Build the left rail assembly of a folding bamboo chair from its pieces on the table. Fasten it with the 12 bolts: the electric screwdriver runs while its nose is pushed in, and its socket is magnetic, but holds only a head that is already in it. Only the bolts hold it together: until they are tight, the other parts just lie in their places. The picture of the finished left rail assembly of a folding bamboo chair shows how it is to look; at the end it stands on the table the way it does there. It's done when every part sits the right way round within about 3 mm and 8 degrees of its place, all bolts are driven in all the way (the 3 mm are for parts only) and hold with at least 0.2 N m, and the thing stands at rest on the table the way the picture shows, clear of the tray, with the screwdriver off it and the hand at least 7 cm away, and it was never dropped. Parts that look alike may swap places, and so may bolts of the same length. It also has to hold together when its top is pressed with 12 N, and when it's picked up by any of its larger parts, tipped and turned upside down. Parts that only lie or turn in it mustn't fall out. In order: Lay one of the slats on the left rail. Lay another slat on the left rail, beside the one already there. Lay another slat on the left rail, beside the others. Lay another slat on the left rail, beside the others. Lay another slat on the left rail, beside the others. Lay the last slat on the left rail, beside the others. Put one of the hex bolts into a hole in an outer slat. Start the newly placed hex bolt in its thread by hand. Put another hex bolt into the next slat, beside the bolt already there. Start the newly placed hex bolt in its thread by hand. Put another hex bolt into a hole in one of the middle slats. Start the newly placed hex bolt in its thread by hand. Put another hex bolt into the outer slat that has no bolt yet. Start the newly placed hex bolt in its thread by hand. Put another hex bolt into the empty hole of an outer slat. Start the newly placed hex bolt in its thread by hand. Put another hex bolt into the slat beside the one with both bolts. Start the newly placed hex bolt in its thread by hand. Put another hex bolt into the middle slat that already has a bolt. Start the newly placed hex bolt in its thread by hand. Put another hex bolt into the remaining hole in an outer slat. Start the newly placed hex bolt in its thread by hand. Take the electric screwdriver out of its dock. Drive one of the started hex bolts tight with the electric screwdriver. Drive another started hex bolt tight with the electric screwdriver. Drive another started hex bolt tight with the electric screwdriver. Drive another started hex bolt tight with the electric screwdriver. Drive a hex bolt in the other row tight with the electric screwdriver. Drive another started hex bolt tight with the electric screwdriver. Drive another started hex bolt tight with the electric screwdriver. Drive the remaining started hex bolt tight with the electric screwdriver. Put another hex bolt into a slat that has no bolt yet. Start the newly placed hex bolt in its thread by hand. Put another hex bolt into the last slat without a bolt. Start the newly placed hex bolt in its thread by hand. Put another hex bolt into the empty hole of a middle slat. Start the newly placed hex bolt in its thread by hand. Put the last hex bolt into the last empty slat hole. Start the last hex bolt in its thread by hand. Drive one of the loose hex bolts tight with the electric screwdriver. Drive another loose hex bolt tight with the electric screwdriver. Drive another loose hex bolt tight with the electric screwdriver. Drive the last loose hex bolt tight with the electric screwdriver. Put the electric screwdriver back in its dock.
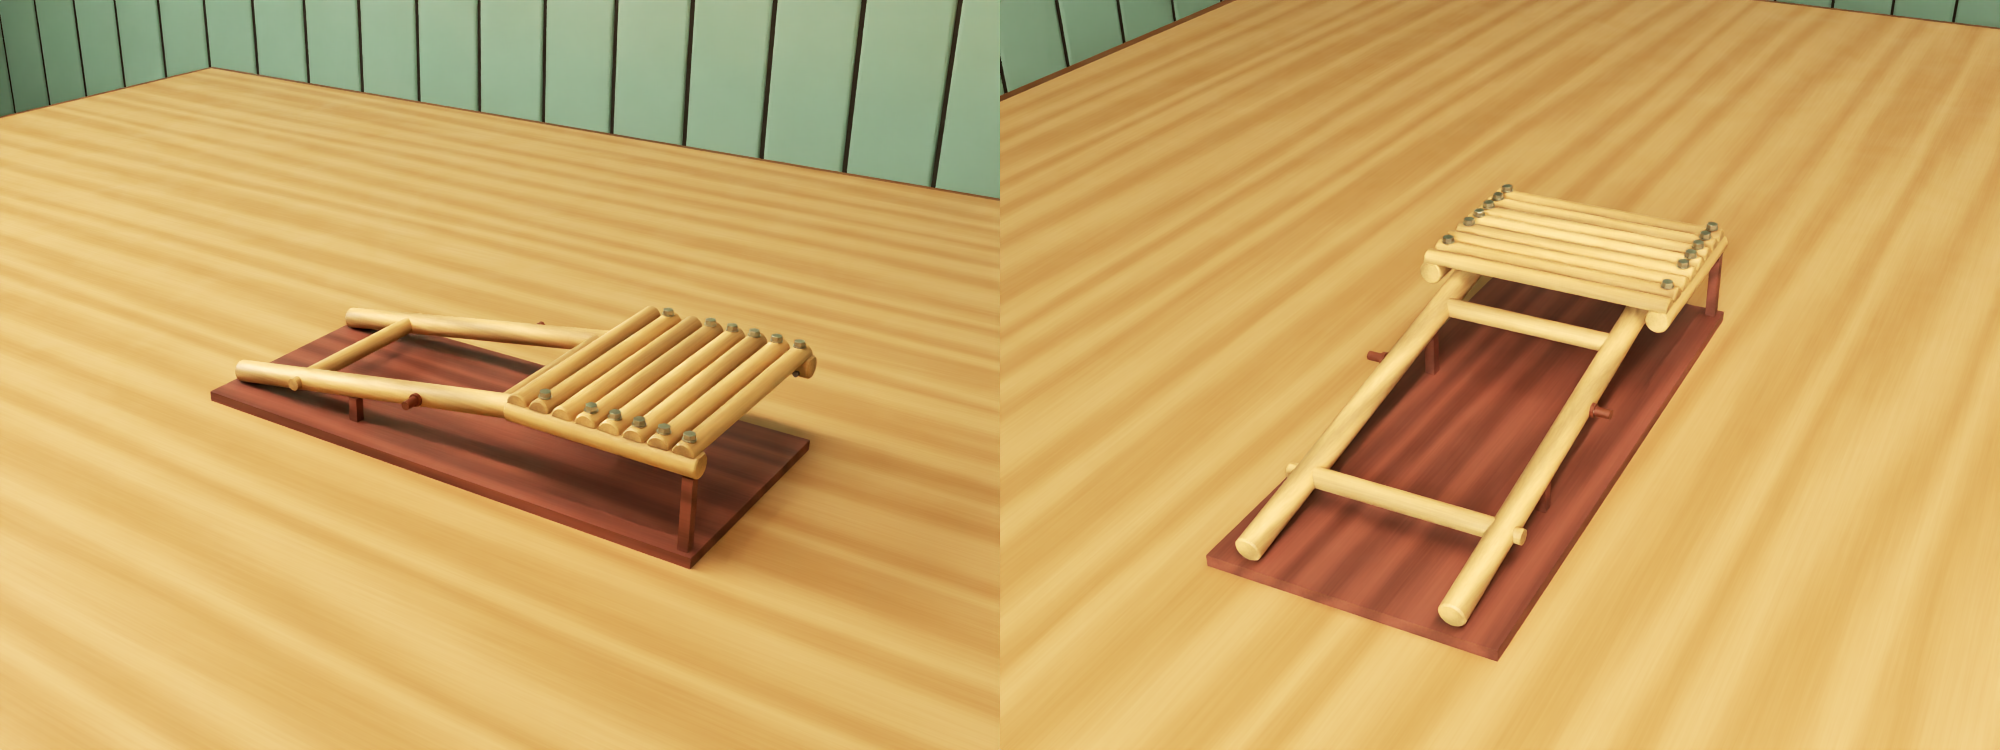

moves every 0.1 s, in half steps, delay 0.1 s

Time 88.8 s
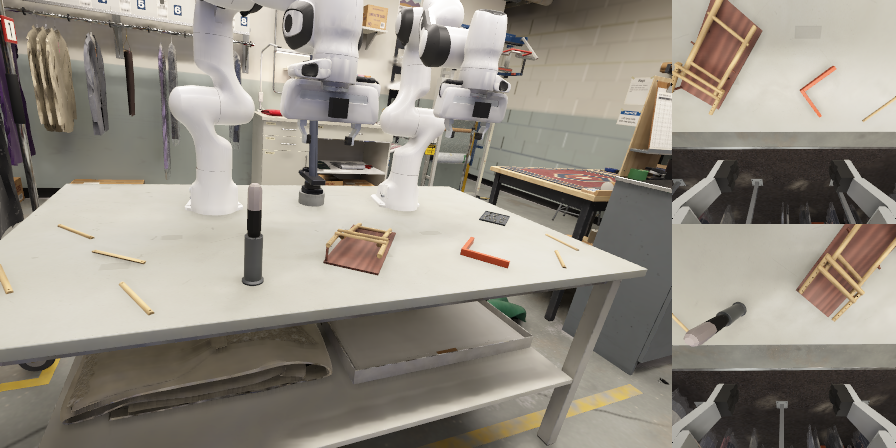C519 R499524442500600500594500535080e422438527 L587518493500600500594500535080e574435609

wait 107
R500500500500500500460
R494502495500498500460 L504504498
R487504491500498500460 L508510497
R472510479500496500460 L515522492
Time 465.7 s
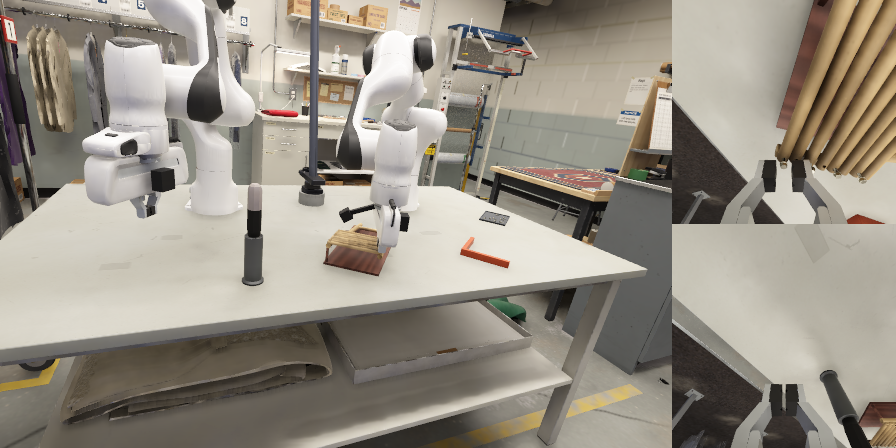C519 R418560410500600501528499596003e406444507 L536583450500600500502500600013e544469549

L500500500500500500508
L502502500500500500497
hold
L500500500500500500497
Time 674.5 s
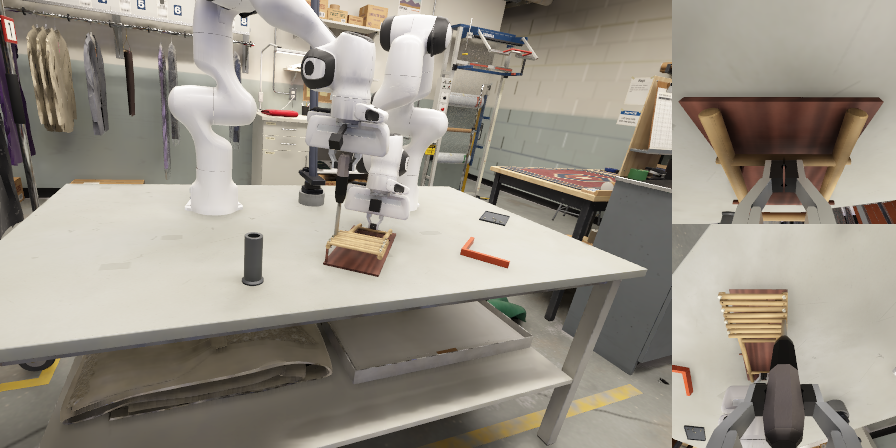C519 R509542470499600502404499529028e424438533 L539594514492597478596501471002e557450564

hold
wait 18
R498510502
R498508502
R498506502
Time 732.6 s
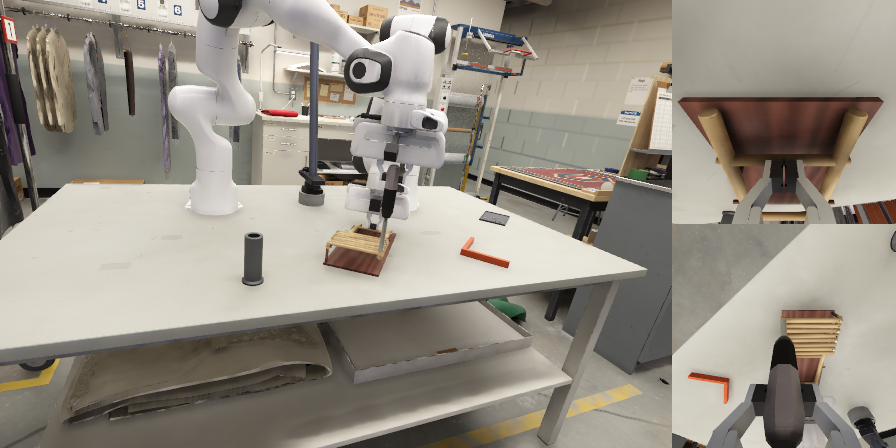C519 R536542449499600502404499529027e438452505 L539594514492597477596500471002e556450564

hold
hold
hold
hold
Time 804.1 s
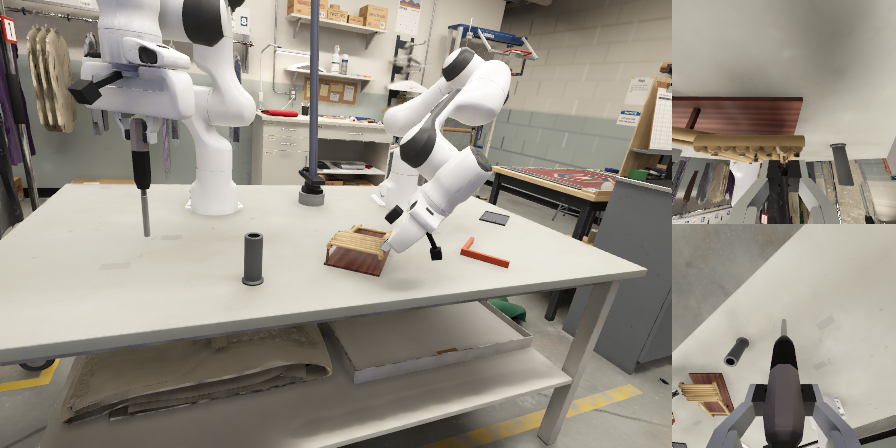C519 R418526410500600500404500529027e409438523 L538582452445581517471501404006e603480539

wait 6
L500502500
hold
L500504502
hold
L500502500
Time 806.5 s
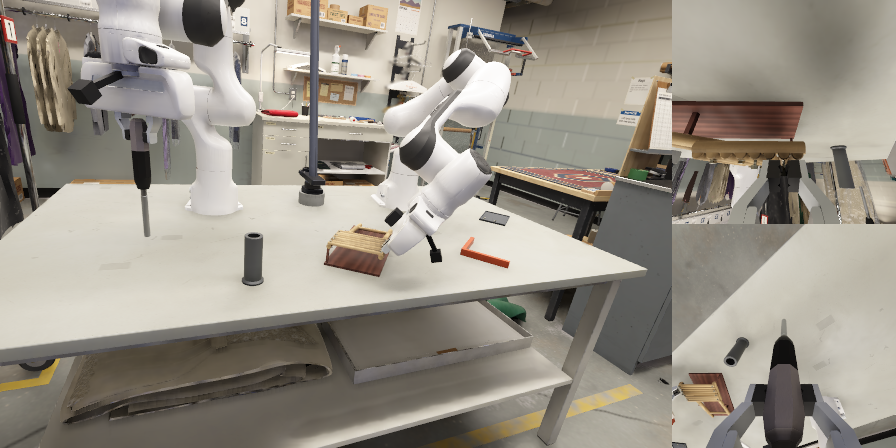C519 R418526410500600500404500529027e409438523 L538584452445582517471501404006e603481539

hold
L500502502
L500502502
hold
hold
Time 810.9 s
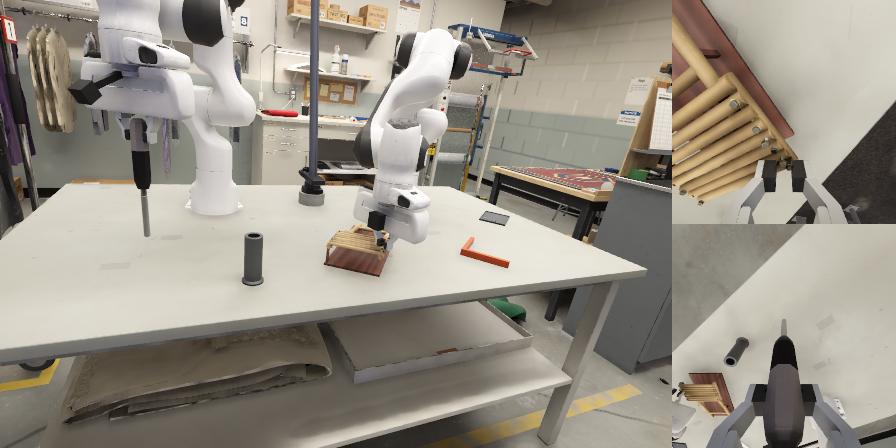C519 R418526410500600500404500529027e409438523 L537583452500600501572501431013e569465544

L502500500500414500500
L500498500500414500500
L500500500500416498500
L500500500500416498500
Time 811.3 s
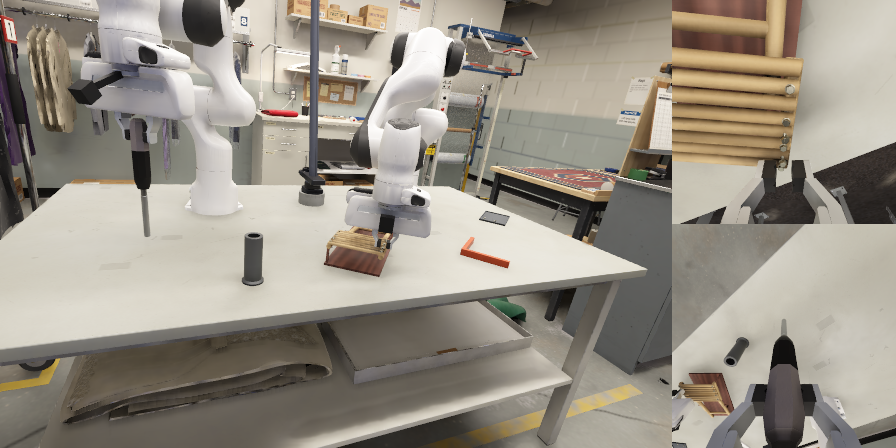C519 R418526410500600500404500529027e409438523 L537583452499600501599501488013e564465545

L500502502500414500500
L500500502500414500500
L500500500500414500500
L500500500500416500500
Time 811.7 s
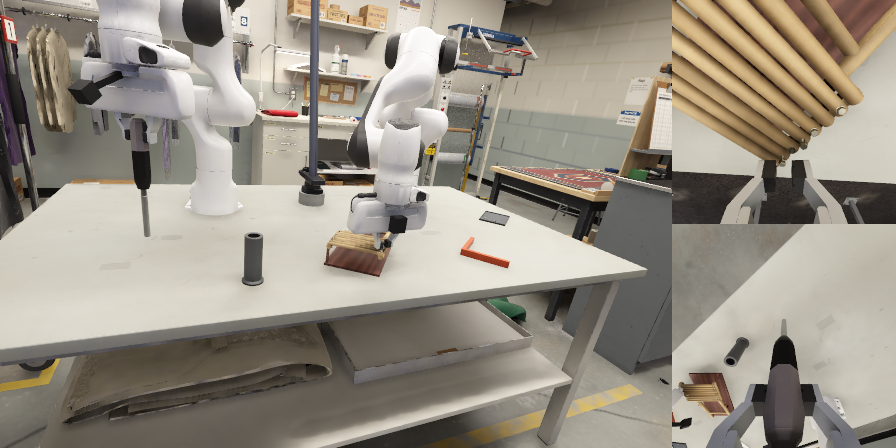C519 R418526410500600500404500529027e409438523 L537583452499600501587501550013e560465547

L500500500500416498500
L498500500500414498500
L496500500500418500500
L500500500500428500500
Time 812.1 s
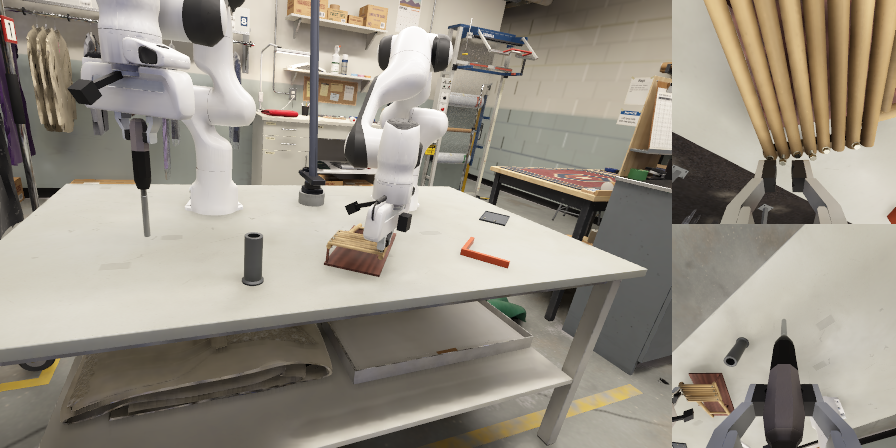C519 R418526410500600500404500529027e409438523 L537583452500600500548500588013e555465548

L500500500500446500500
L498500500500474500500
L500500500500494500500
hold
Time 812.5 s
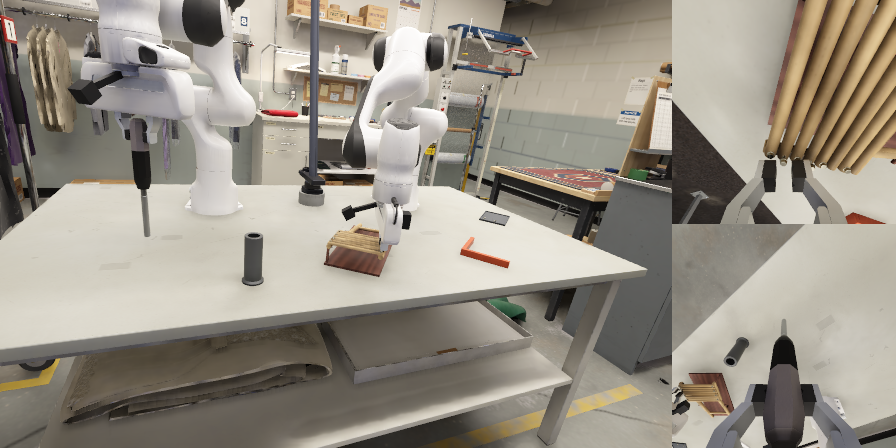C519 R418526410500600500404500529027e409438523 L537583452499600500501500600013e552465549

hold
hold
hold
hold
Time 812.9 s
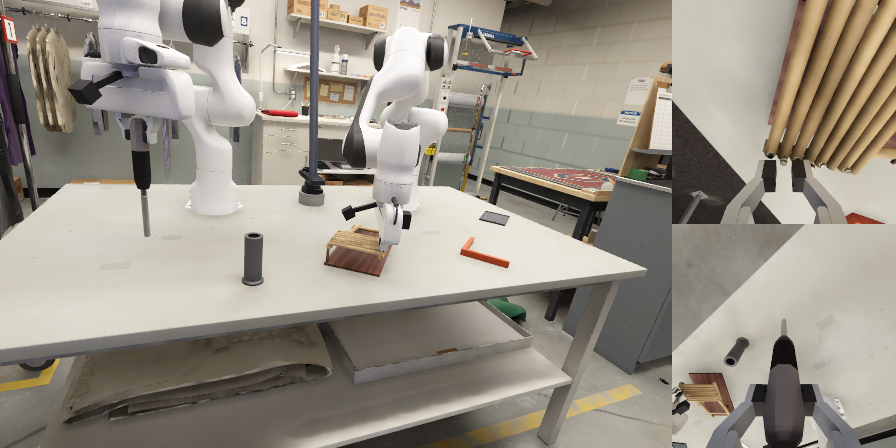C519 R418526410500600500404500529027e409438523 L537583452499600500502500600013e552465549

L498502500
hold
L500504502
L500502500500500500497
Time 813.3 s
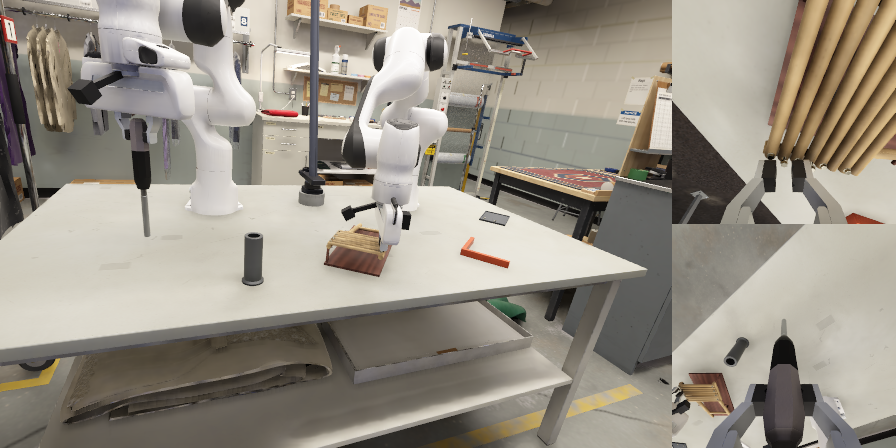C519 R418526410500600500404500529027e409438523 L537583452499600500502500600013e552466548

L500500500500500500496
hold
L500500500500500500497
hold
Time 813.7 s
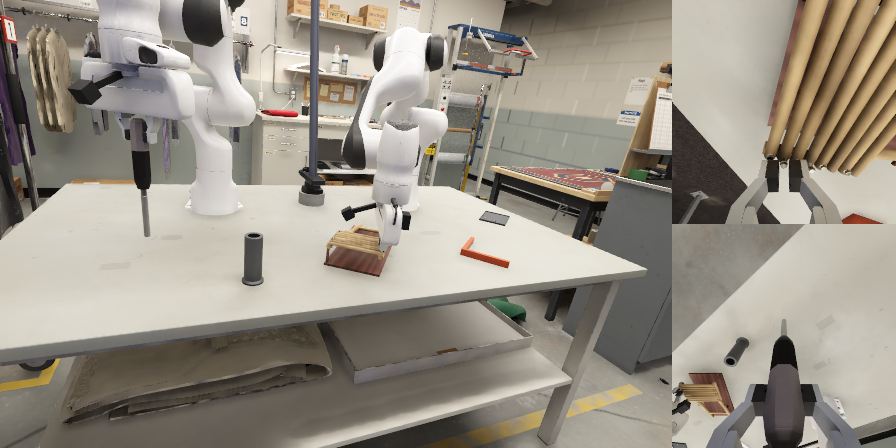C519 R418526410500600500404500529027e409438523 L537583452499600500502500600008e552466548

hold
L500500500500504500500
L500502500500524500500
L500504500500550500508
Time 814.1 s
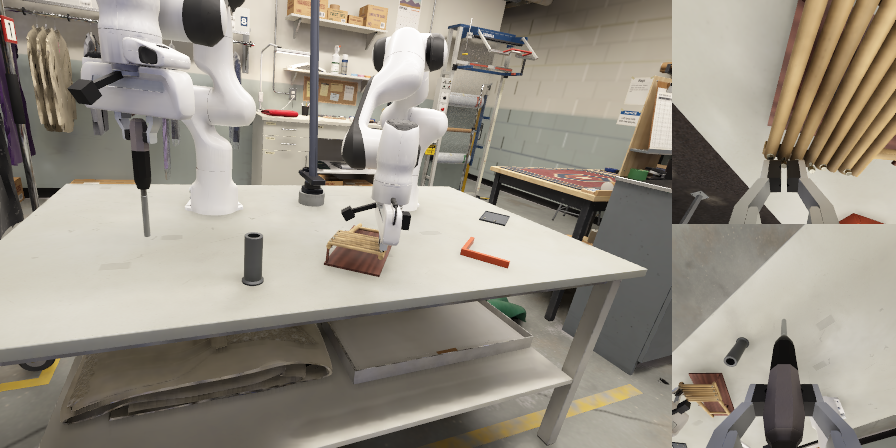C519 R418526410500600500404500529027e409438523 L537583452500600500503500600005e552466548

L502504500500580500500
L502504500500602500500
L502502500500612500500
L500502500500614500500
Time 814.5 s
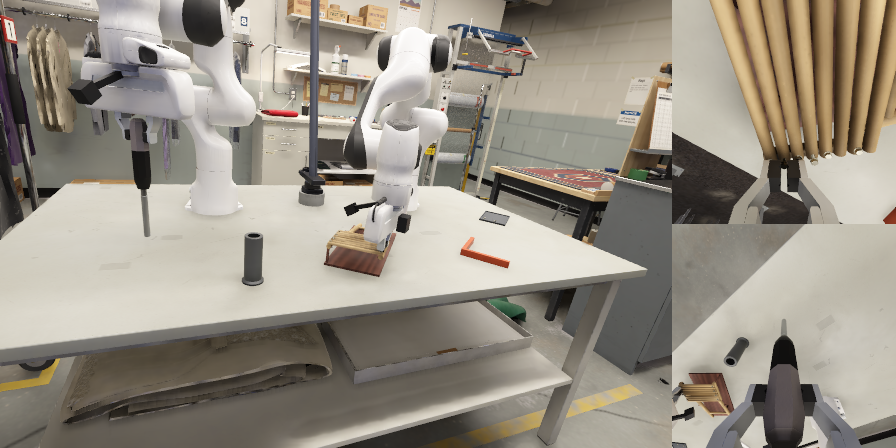C519 R418526410500600500404500529027e409438523 L537583452499600500554500584005e556465547

L502502500500616500500
L502502500500616500500
L502502500500616500500
L500502500500614500500
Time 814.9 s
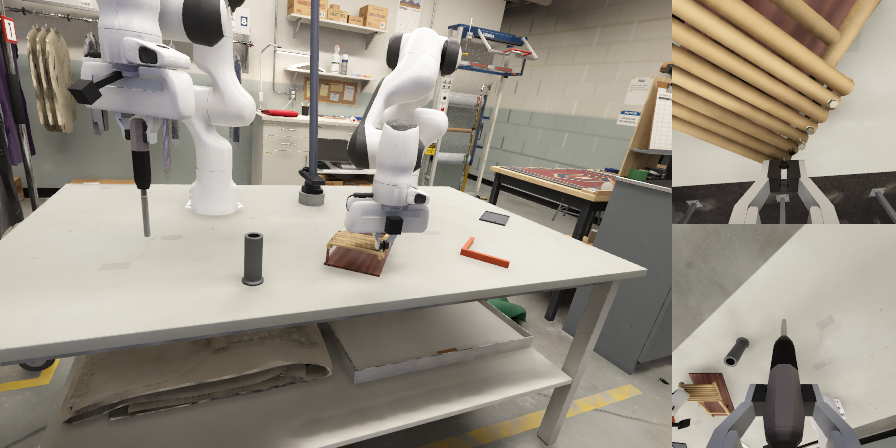C519 R418526410500600500404500529027e409438523 L537584452500600501599500514005e562465545

L500502500500614500500
L500502500500614502500
L500502500500614502500
L502502500500614500500e523504492
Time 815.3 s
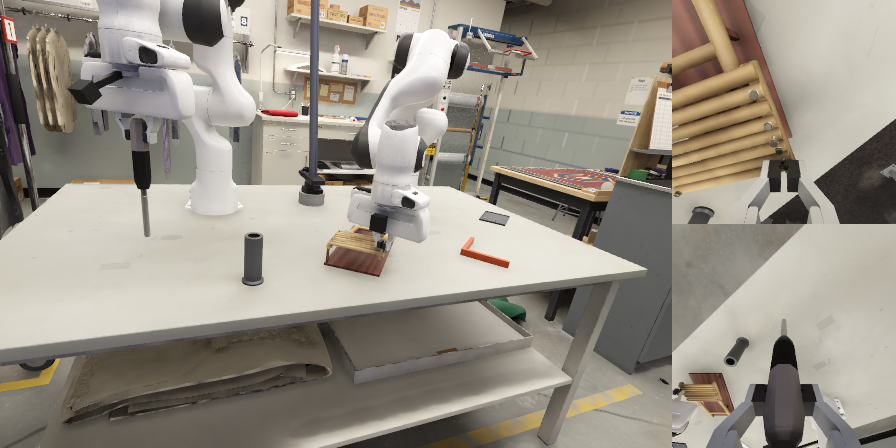C519 R418526410500600500404500529027e409438523 L537584452500600501576500435005e568466544

L500502500500616500500
L500502500500616500500
L502502500500614500500
L502502500500614500500
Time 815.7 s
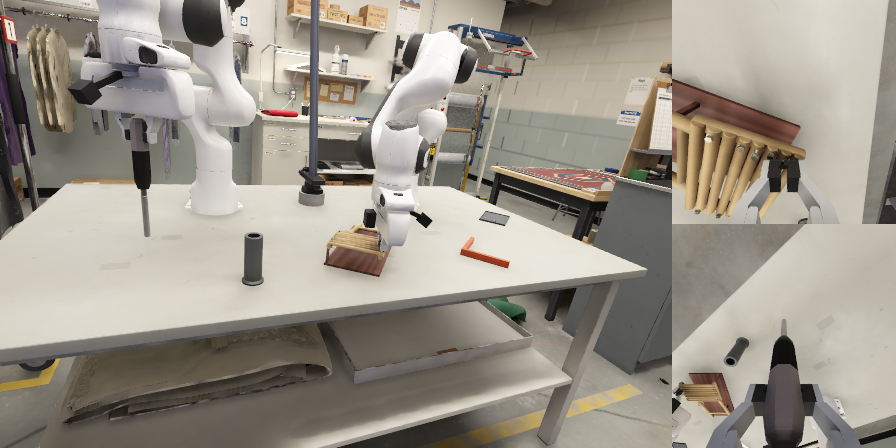C519 R418526410500600500404500529027e409438523 L537584452501600501501501400005e574467543

L502502500502614500500
L502502500502614500500
L502504500500614500500
L500504500500614500500
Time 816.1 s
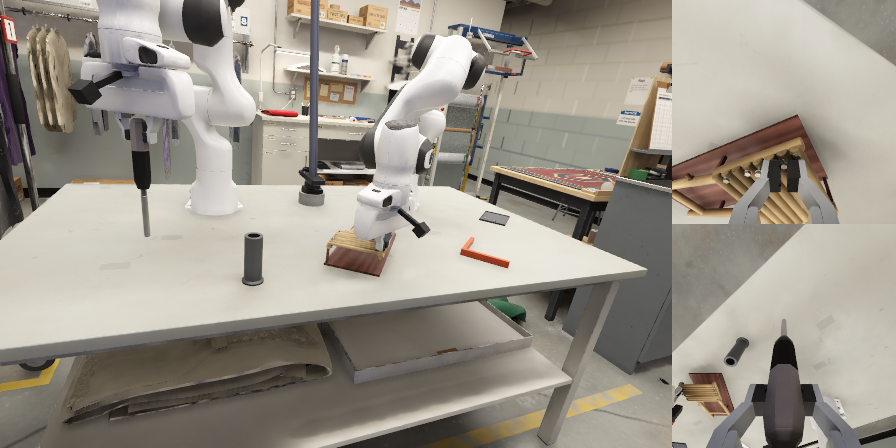C519 R418526410500600500404500529027e409438523 L537584452501600501425501434005e581469541

L500502500500614500500
L500502500500616500500
L500502500500616500500
L500502500502610500500
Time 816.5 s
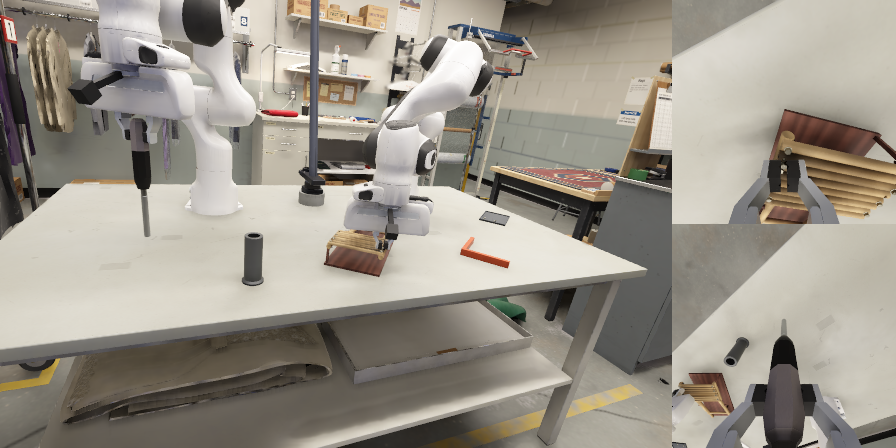C519 R418526410500600500404500529027e409438523 L537584452501600500400501502005e587471540

L500502498502590500500
L498502498500566500500
L498500498500534500500
L498498498
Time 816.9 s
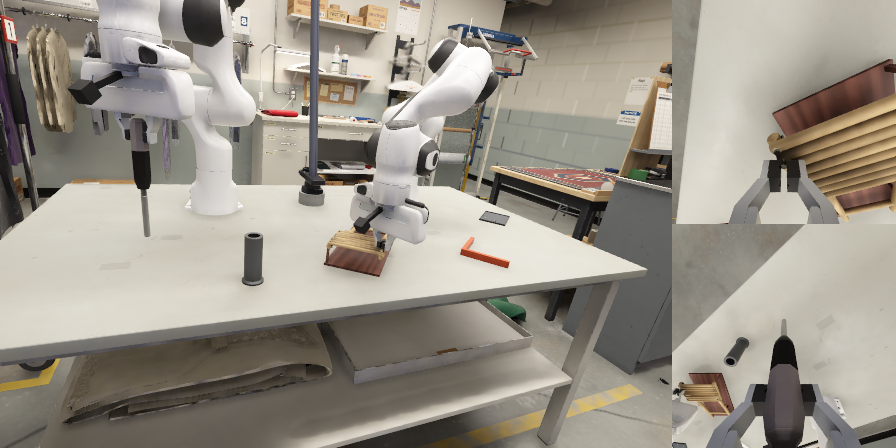C519 R418526410500600500404500529027e409438523 L537584452501600500431501572005e592474540

L498496500500500500500
L500496500
hold
hold
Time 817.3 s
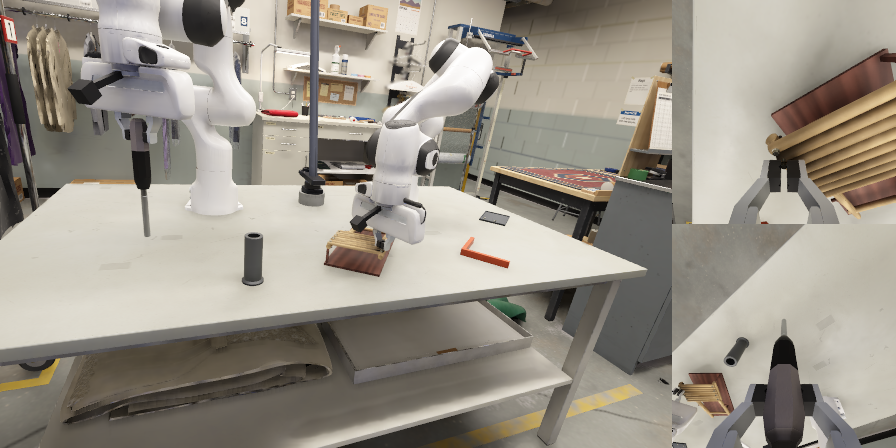C519 R418526410500600500404500529027e409438523 L537583452501600500435501576005e592474540

hold
L500498500
hold
hold
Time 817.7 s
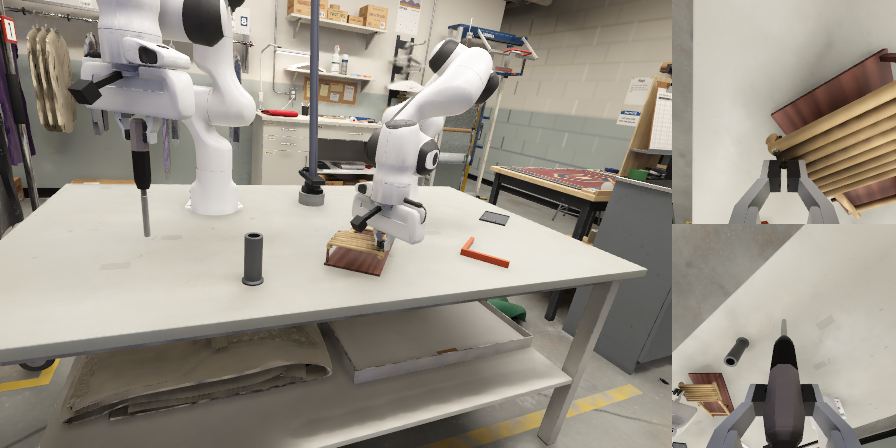C519 R418526410500600500404500529027e409438523 L537583452501600500434501575005e592474540

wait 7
L500500500
L500502498500500500515
L500502498500500500508
hold
hold
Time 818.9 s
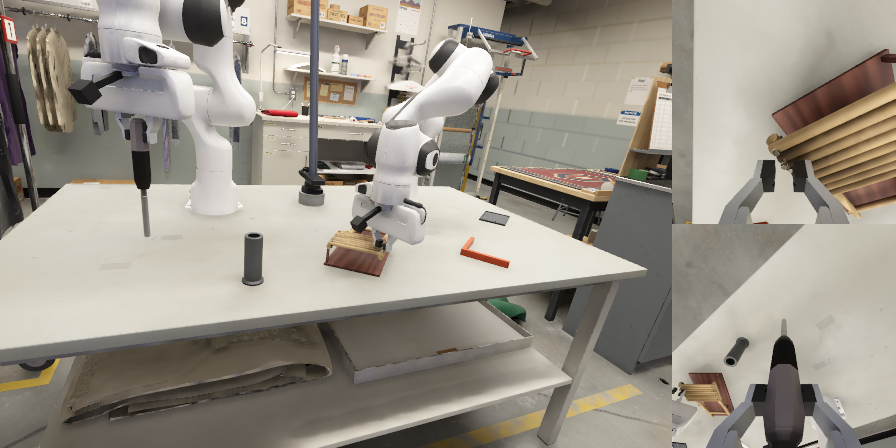C519 R418526410500600500404500529027e409438523 L537583452501600500434501575014e592475539

hold
hold
hold
hold
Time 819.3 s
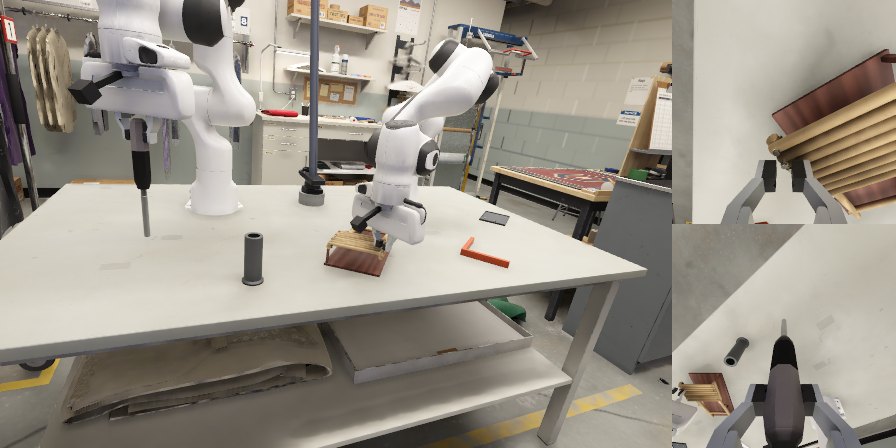C519 R418526410500600500404500529027e409438523 L537583452501600500434501575013e592475539

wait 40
L500496500
L500490500
L502480502500498502500
L505472507500492502509
L513466511498482502500
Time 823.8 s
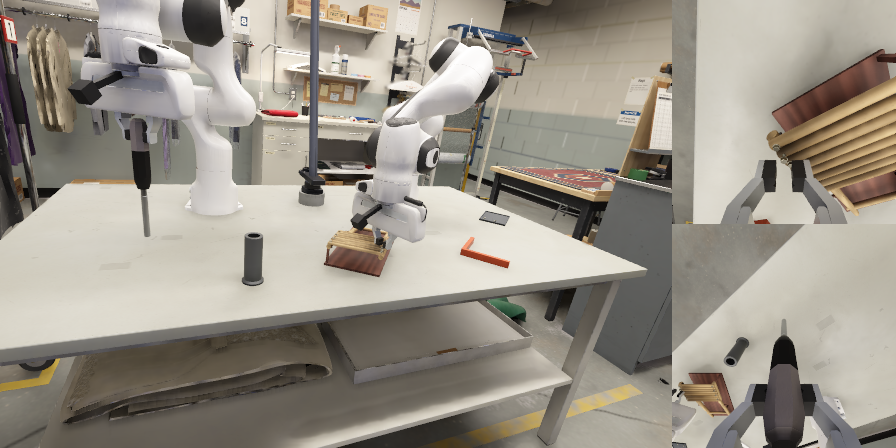C519 R418526410500600500404500529027e409438523 L537582452500600500434500575013e593473540

L520464522498470502500
L533466532496456504500
L542472541493444505500
L551482550493434505500
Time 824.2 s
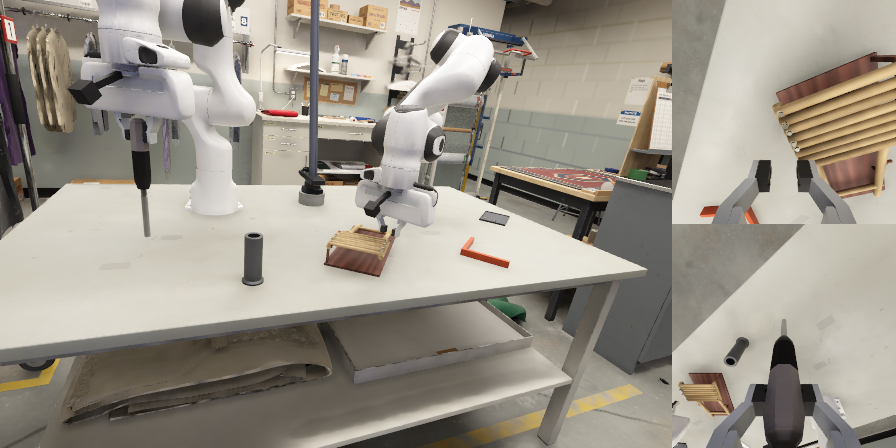C519 R418526410500600500404500529027e409438523 L541574456499600497420501560022e594465547

L556490554494428503500
L562496555492424503500
L564498555490424501500
L564500555490424499500
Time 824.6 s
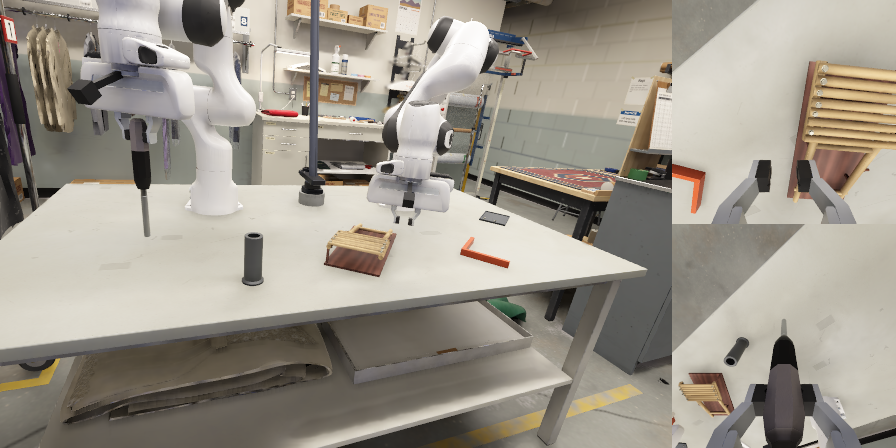C519 R418526410500600500404500529027e409438523 L552572467500600490401501512022e593453559

L560500557492424499500
L562500559492424497500
L560500559492424495500
L558502559493424493500
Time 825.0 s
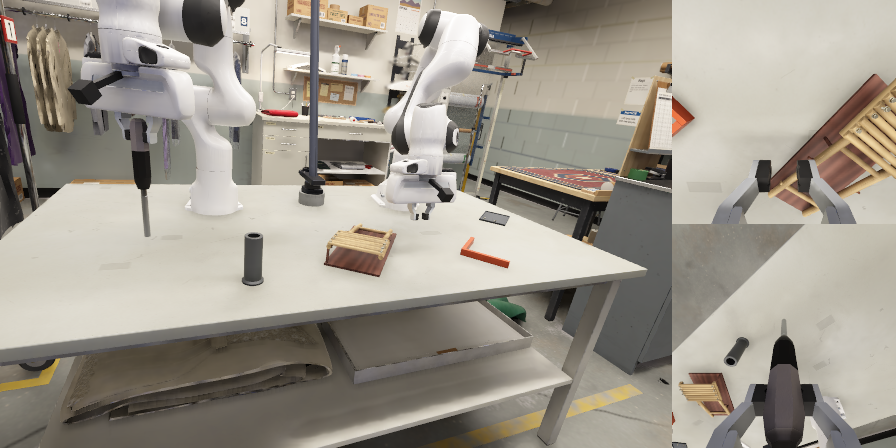C519 R418526410500600500404500529027e409438523 L565571480508599485410500456022e586445569

L558502559493424491500
L560502559495424491500
L560502557497424492500
L560504557497424490500
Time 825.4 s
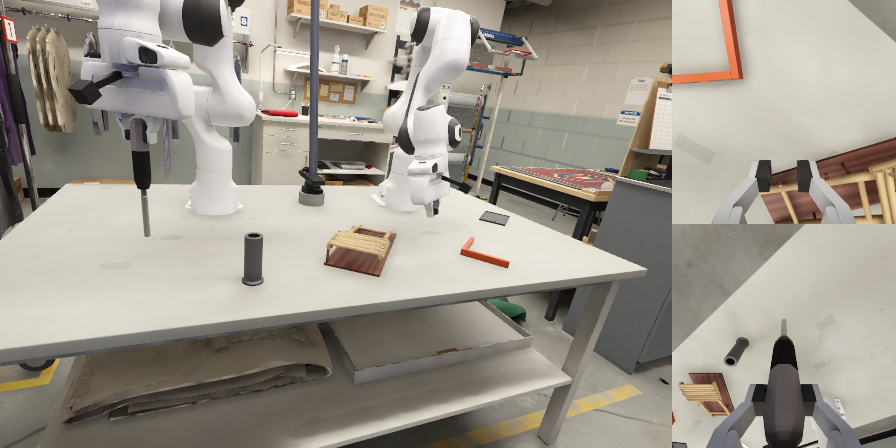C519 R418526410500600500404500529027e409438523 L577572492521597487448500415022e581441578

L558500559499424488500
L558498561501424488500
L556496560501424490500
L556496558503424490500
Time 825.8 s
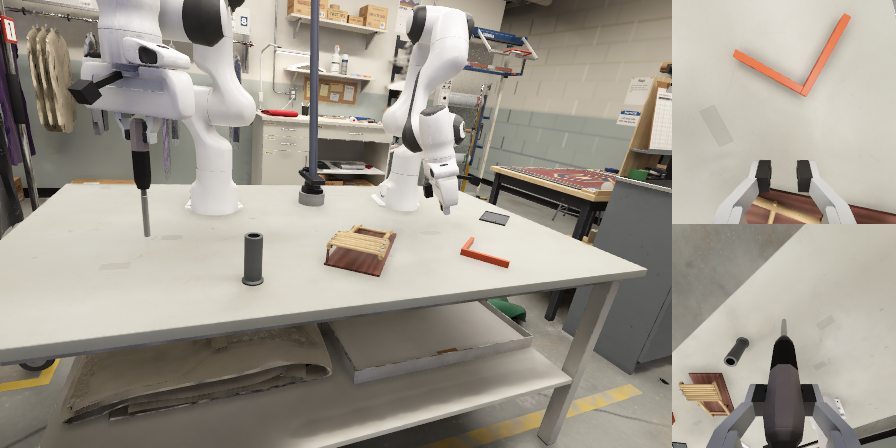C519 R418526410500600500404500529027e409438523 L589572505531595501501500400022e579439584

L558496557505422490500
L560500561507422491500
L562500563507424491500
L562502563509424491500
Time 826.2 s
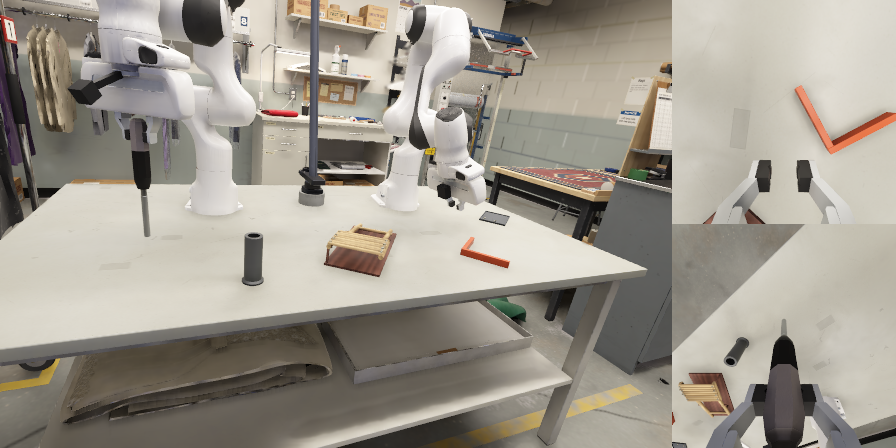C519 R418526410500600500404500529027e409438523 L601571518531593521555500417022e579438587

L560504563511424493500
L558504561511424495500
L556502558510424497500
L556498556510422497500
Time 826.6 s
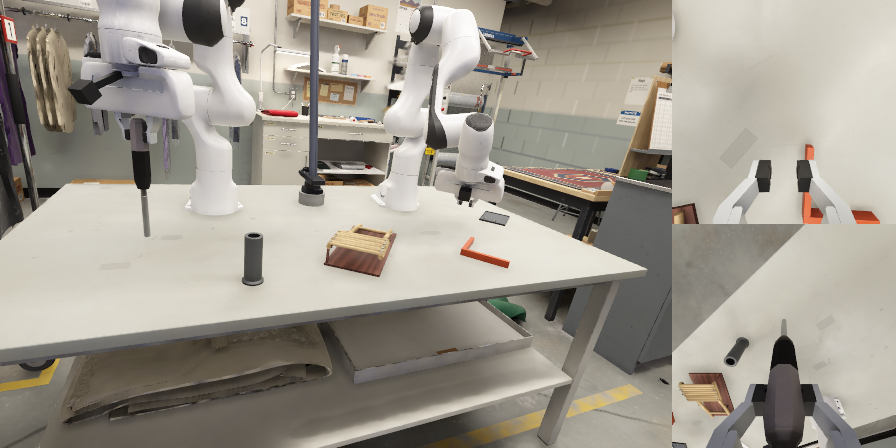C519 R418526410500600500404500529027e409438523 L613572531518589541591501459022e583438588

L554498556512422499500
L552498556512424499500
L554498556510424501500
L554498556510424503500
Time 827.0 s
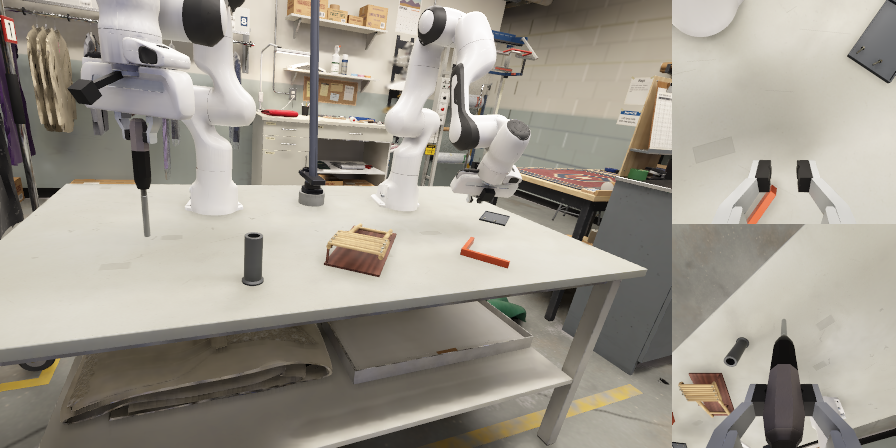C519 R418526410500600500404500529027e409438523 L624572543492586551599501515022e589439587

L554500556510424505500
L554502554509424507500
L557502552507424507500
L554500554507424507500
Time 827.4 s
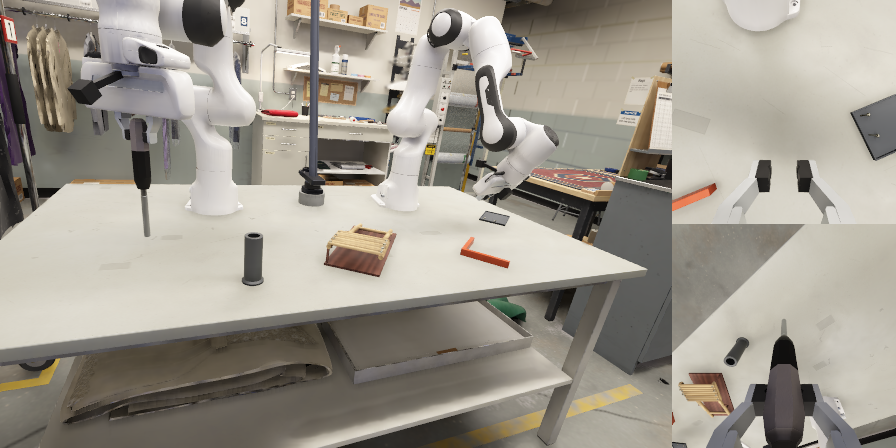C519 R418526410500600500404500529027e409438523 L635571555462582543575501566022e596440588

L553498554507424509500
L557496552505424511500
L559504553503426510500
L557514552501428508500
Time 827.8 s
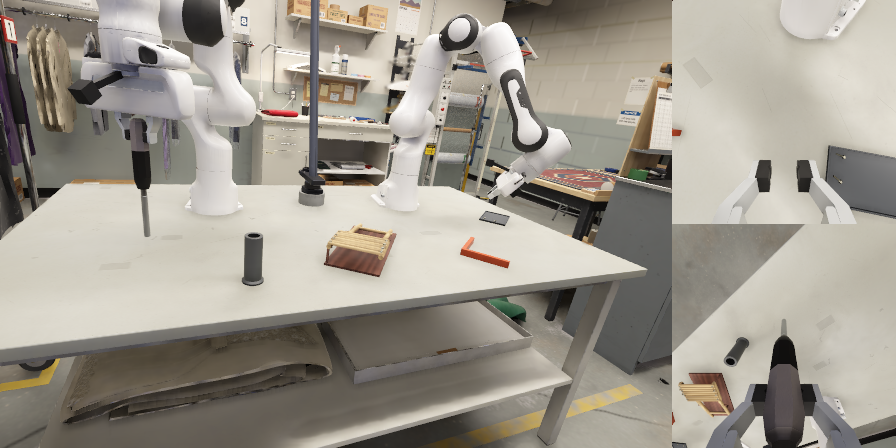C519 R418526410500600500404500529027e409438523 L647571566439577518529500596022e605442591

L549532550501432508500
L546548543499436508500
L540564537497446508500e567538509
L533572530497456506500
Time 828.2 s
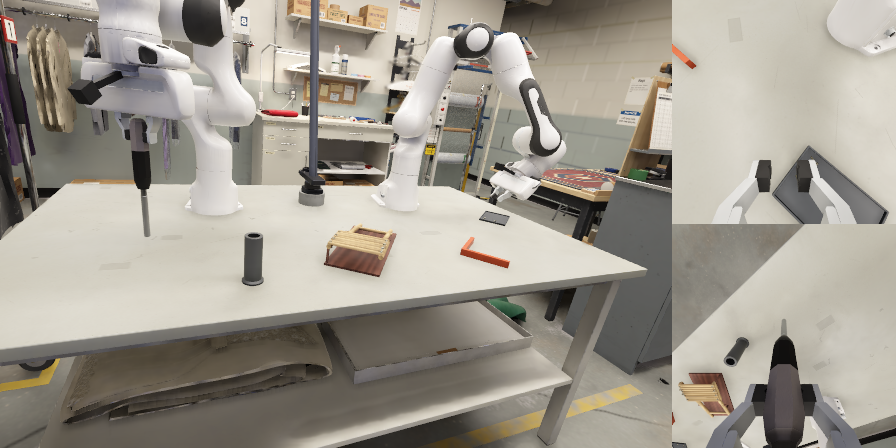C519 R418526410500600500404500529027e409438523 L656575575433573489484500599022e615447593

L526570521498466504500
L519558514500476502500
L513544509500486500500
L506526505
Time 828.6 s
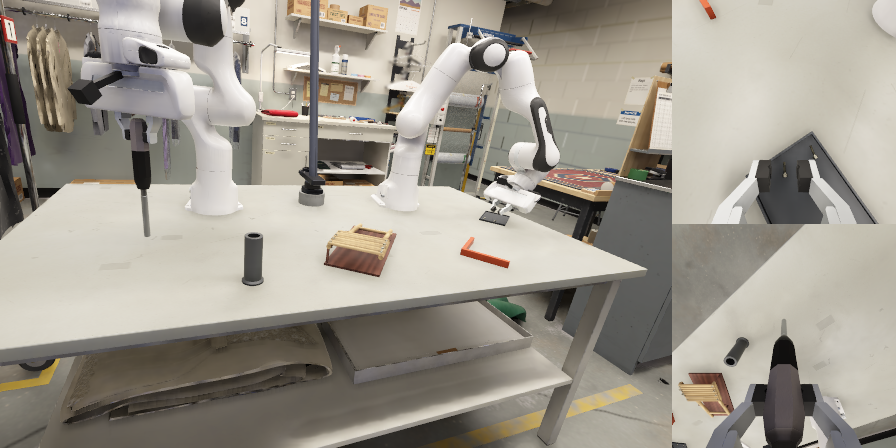C519 R418526410500600500404500529027e409438523 L663591581437570467454500589022e628455594

L502514500
hold
hold
hold
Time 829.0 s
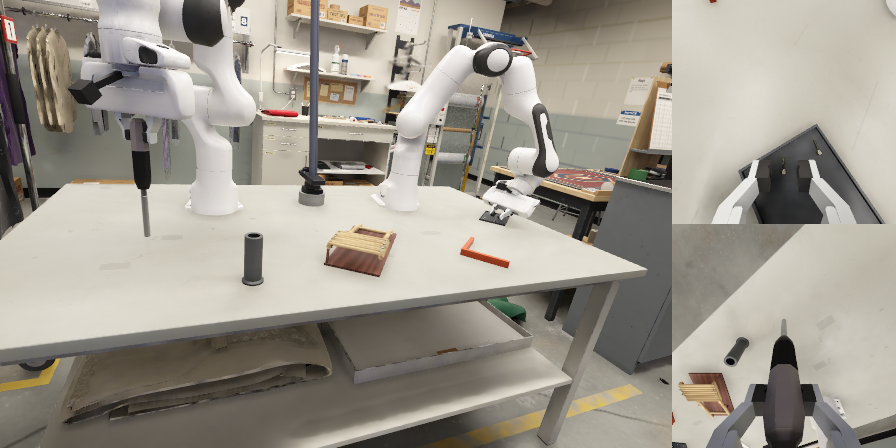C519 R418526410500600500404500529027e409438523 L664594582438570465452500587022e631458594

hold
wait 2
L500500500500500500488
L502502502500498500500
L506504503
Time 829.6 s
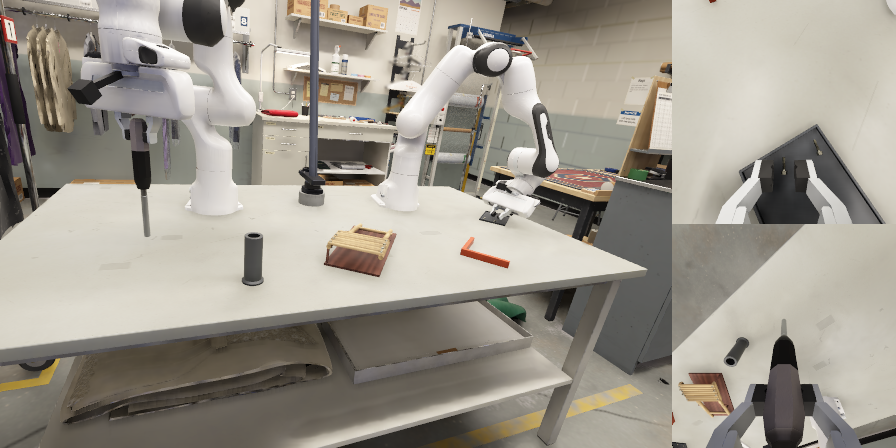C519 R418526410500600500404500529027e409438523 L664594582438570465452500588011e631458594

L504506502500498500500
L502508500500498500500
L500508500500496500500
L500506498
